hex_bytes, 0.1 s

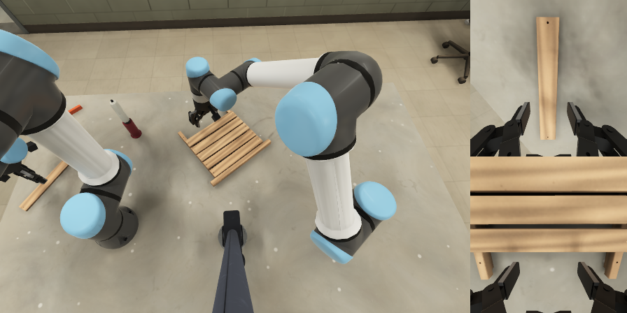R -125 789 580, -1 100 0, -77 -1 -63, 85. L -749 775 307, 0 100 0, 90 -1 -44, 58. Camera 844, 0 89 45, 100 0 0

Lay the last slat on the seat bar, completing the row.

82A78E76A8007F87E300F7F280087C800800800507
